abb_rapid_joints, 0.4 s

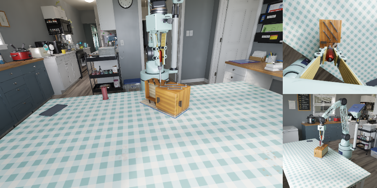R joints 8 8 125 1 47 141, 533 -65 292, 0 1 -100, 50 -87 -1, 27. Torso joints 11. Base. Camera 1327 -249 430, -92 7 -39, 10 99 -6
MoveAbsJ [7.9,7.6,125.5,0.8,46.7,141.2], vmax, fine, tool0;
g_MoveTo 27.0;
Set_torso [11.4];
Set_base [0.0,0.0,0.0];

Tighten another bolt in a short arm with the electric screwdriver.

MoveAbsJ [7.9,7.7,125.8,0.9,46.2,141.1], vmax, fine, tool0;
g_MoveTo 0.5;
